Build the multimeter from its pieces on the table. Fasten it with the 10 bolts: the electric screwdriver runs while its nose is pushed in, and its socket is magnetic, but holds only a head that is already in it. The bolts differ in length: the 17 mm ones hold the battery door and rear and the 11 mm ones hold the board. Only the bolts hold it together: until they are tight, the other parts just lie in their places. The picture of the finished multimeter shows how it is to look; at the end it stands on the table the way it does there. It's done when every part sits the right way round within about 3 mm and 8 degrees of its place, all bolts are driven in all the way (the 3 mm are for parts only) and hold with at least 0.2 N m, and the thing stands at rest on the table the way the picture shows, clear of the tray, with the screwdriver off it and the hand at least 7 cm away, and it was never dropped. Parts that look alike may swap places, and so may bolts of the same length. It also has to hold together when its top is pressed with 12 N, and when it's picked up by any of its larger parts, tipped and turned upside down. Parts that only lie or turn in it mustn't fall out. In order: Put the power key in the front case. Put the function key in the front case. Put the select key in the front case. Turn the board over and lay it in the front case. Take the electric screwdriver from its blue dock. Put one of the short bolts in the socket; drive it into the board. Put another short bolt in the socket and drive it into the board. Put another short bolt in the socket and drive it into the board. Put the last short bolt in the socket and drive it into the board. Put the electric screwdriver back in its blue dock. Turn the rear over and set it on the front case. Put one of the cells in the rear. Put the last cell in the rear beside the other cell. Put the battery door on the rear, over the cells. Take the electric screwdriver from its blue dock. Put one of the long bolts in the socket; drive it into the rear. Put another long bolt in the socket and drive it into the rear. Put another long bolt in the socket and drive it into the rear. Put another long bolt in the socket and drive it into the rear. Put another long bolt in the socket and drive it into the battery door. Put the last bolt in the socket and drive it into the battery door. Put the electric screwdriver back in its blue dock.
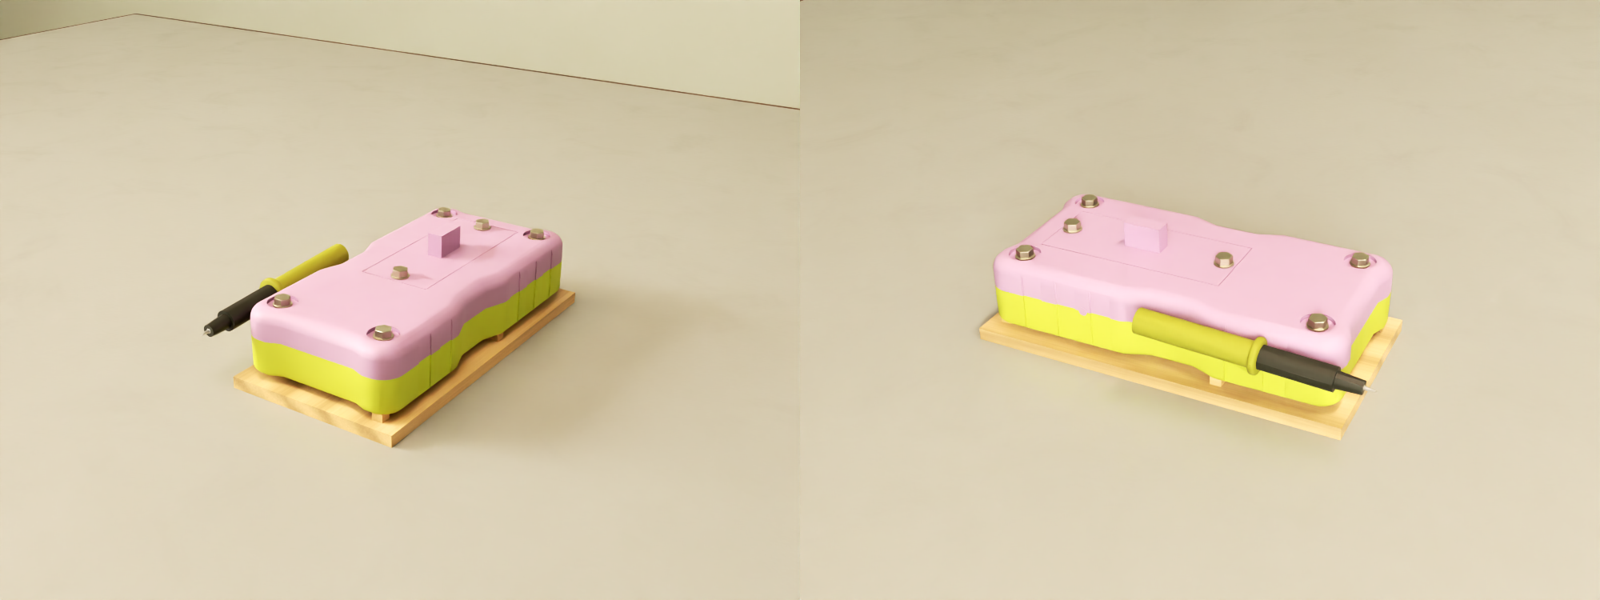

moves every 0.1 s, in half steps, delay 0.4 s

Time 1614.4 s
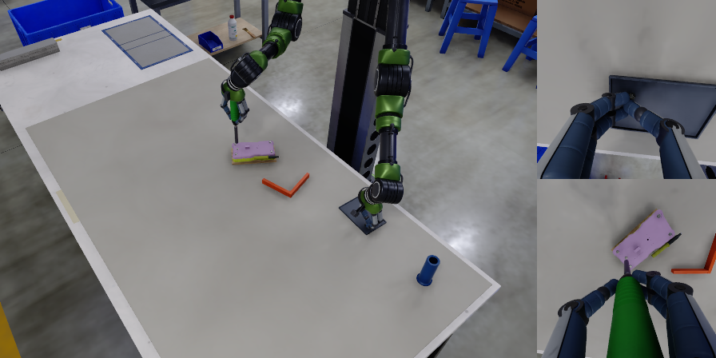C546 R471757581501600498587498451017t500483646i512516647m488517647e520703653 L591803493515599500446508584000t500503643i512497645m488497646e599694547

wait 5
Lt500483490i500512493m500516491
Lt500478485i500517490m500520488
L500492503m500521488
L499490504
L499488504i500517490m500519489
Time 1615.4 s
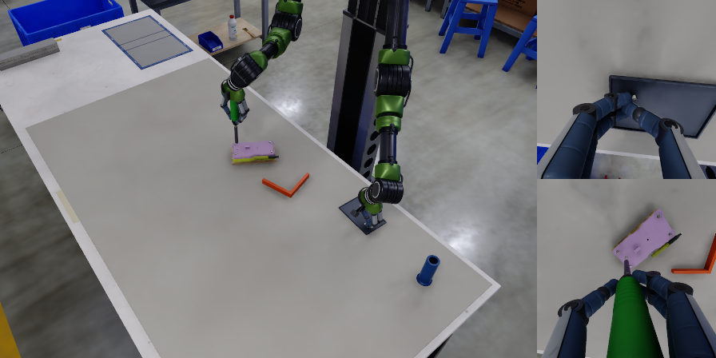C546 R471757581501600498587498451017t500483646i512516647m488517647e520703653 L591803493515599500446508584000t500502642i512499644m488498645e599694547

L501488506
L501490506
L500492503
L500494503
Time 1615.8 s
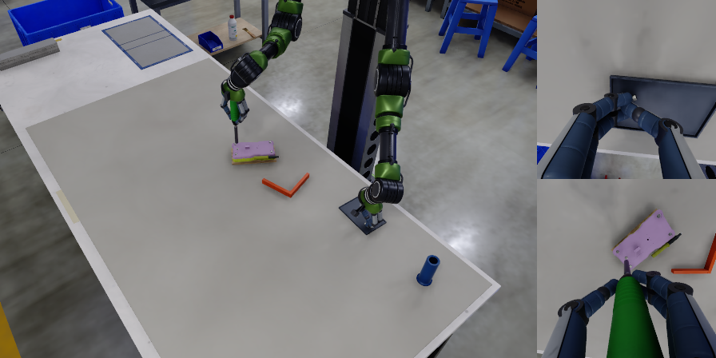C546 R471757581501600498587498451017t500483646i512516647m488517647e520703653 L591802493515599499446509584000t500501642i512499644m488500644e599695549

hold
hold
hold
hold
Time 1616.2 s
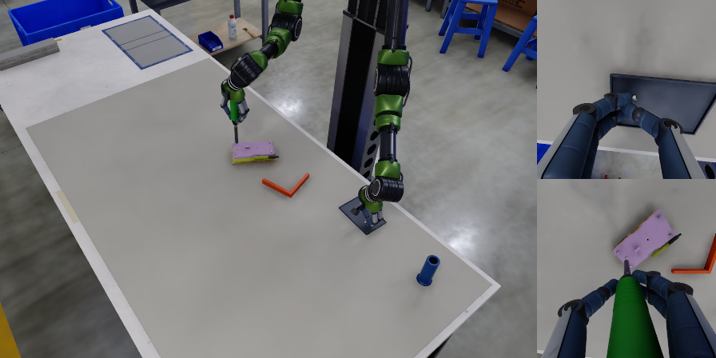C546 R471757581501600498587498451017t500483646i512516647m488517647e520703653 L591801493515599499446509584000t500501642i512499644m488500644e599696550

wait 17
Rt500513495i500492497m500488496 L500496503
Rt500519492i500487495m500483494 L500486503
Rt500520491i500486494m500482493 L502472501
L503450502
Rt500520491 L503430505
Rm500482493 L502432507
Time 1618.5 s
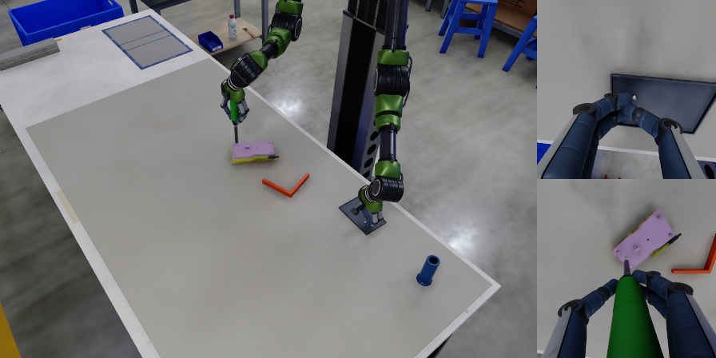C546 R471757581501600498587498451016t500483646i512516646m488517647e520703653 L591800493515599500446508584000t500501642i512499644m488500644e599696551

L501446506
L499470504
hold
hold
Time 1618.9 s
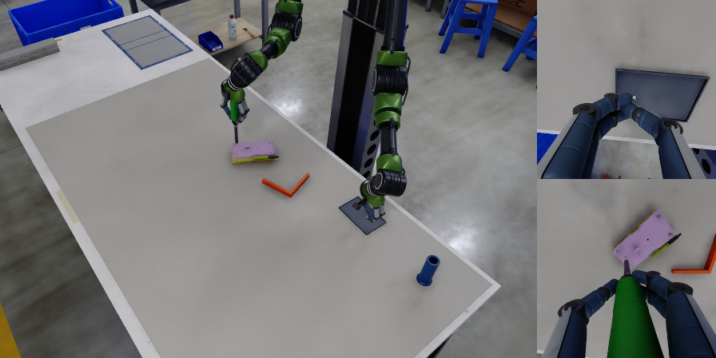C546 R471757581501600498587498451016t500483645i512515646m488517646e520703653 L591790493515599499446509584000t500501642i512499644m488500644e600701559

hold
hold
hold
hold
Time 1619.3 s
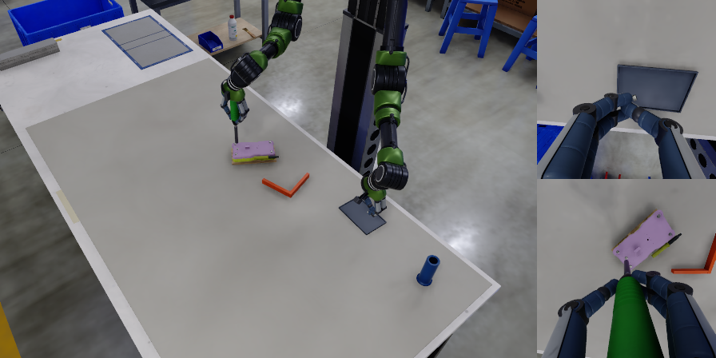C546 R471757581501600498587498451016t500483645i512515646m488517646e520703653 L591787493515599499446509584000t500501642i512499644m488500644e600702560

R500490503 L500490503e498492496
R500478503e500478497 L500478503e498478496
R500464503m500481492e500466497 L500466503e498464496
R500462503e500462497 L500462503e498460496
R502472504 L500472503
Rt500521490
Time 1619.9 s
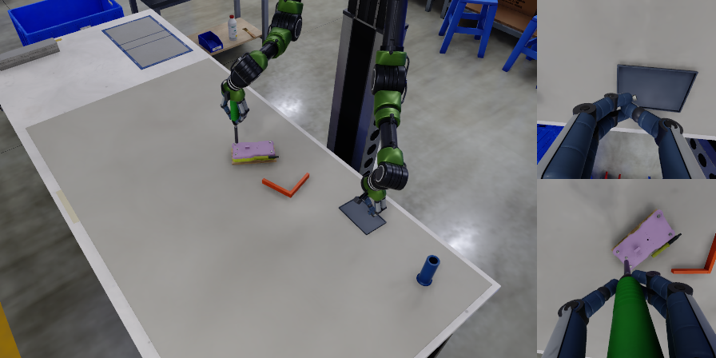C546 R471757581501600498587498451016t500483645i512515646m488517646e520702653 L591786493515599500446509584000t500501642i512499644m488500644e600701560

hold
Ri500486494
hold
hold
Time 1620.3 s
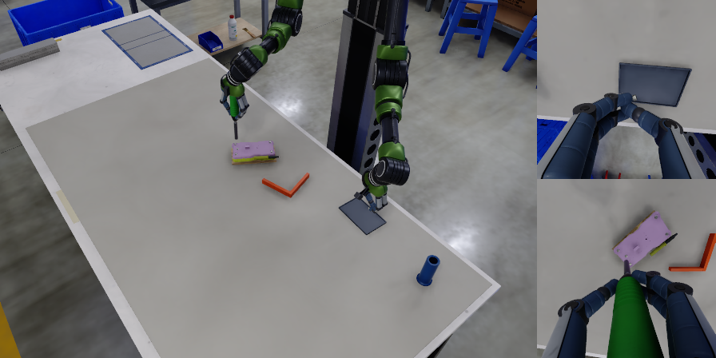C546 R471752581501600498587498451016t500483645i512515646m488517646e520698653 L591781493515599499446509584000t500501642i512499644m488500644e600696560

hold
hold
hold
R506496499498498499500 L495498509499498504500
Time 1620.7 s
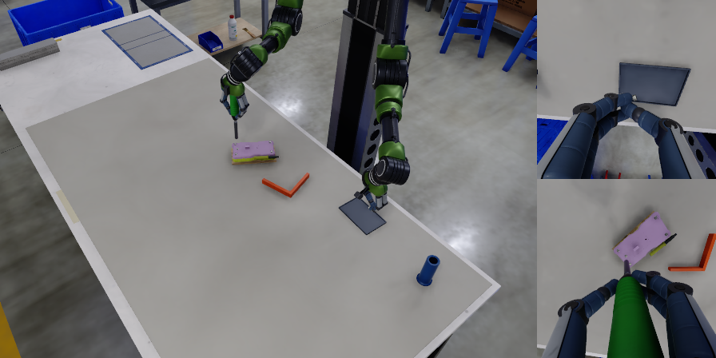C546 R471752581501600498587498451016t500483645i512515646m488517646e520698653 L591781493515599500446509584000t500501642i512499644m488500644e600697560

R515496491497496498500 L486496517497494513500
R532492479495490493500 L469498537495488526500
R550490465491484488500 L451500556491482544500
R570486453488478486500 L436502572488476557500
R586486445486476482500 L428500579488470567500
R594486442485474480500 L423498582487468571500
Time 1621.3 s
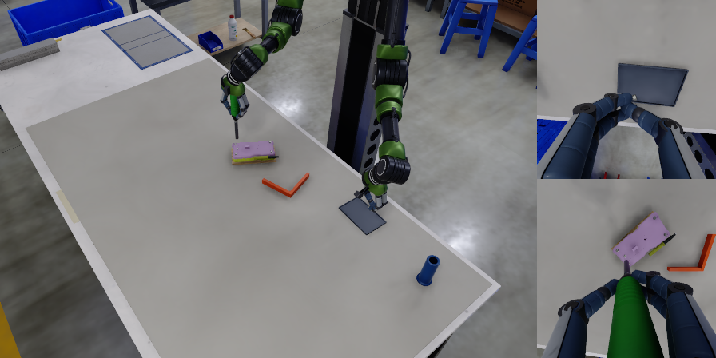C546 R473752580502600497588497452016t500483645i512515646m488517646e521698653 L589781495511599499444507582000t500501642i512499644m488500644e601699564

R595488437485474480500 L422498584486468573500
R593486436485474480500 L421502585486470573500
R591482436485474480500m500480492 L420504582486470573500
R589478438485474480500 L420506582486468573500
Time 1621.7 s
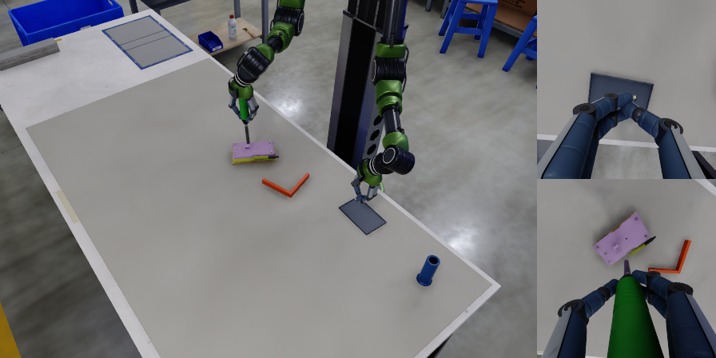C546 R485750571512599492592486464016t500483645i512515646m488517646e523697651 L577781506478597492433491573000t500501642i512499644m488500644e604705583

R591480439485474480500 L421504581486468573500
R588486442485474480500 L425504583486468570500
R584490444486474482500 L426502584486470570500
R571492451487478485500 L437504577489472560500
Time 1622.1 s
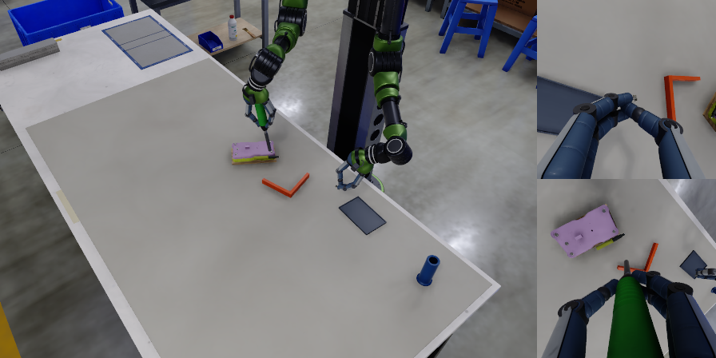C546 R502748560525596486594473481016t500483645i512515646m488517646e526696647 L562781520442579478430466562000t500501642i512499644m488500644e604707601

R554492464491484488500 L452502559491478547500
R533492477493490492500 L470502538495486529500
R517494491 L485500519496494515500
hold
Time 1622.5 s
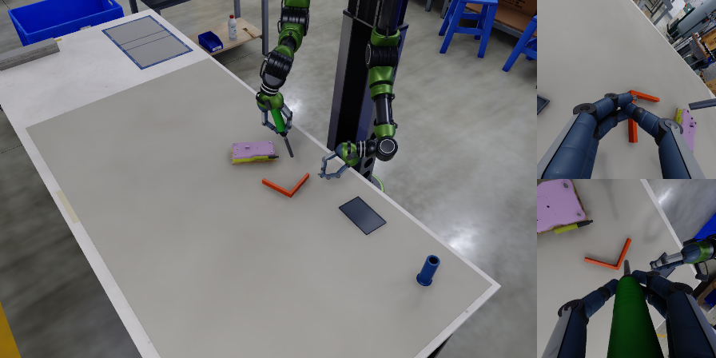C546 R517746549537591483592462498016t500483645i512515646m488517646e528693642 L548781534421547461439442554000t500501642i512500644m488500644e604707610

L499498504
hold
hold
hold
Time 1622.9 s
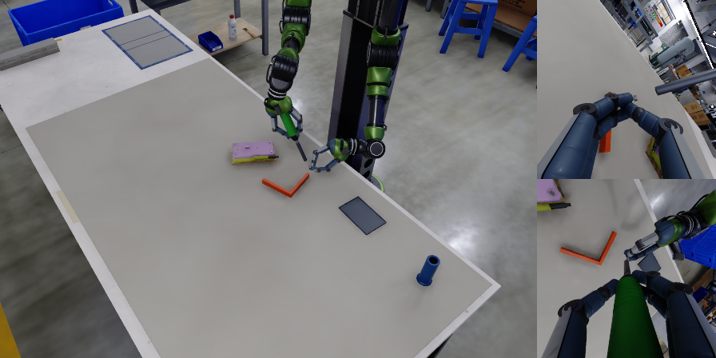C546 R523745544542589483591458505016t500483645i512515646m488517646e529692640 L543781539418531453445434551000t500501642i512500643m488500644e604707610

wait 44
Rm500480491
hold
hold
hold
hold
hold
hold
hold
R500498503
R503504502
R506510502
R510518503
R512520501
R510518503
